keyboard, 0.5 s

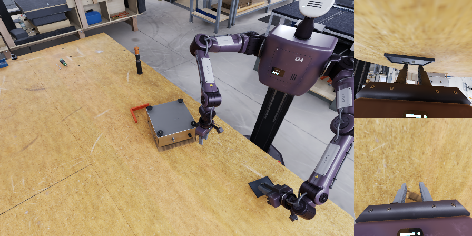R 144 910 758, 0 100 1, -62 1 -79, 34. L 416 960 511, -36 57 74, -90 0 -44, 28. Base. Camera 1748, 0 70 71, 100 0 0

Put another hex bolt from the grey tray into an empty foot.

L> a1 f11 e1 x3
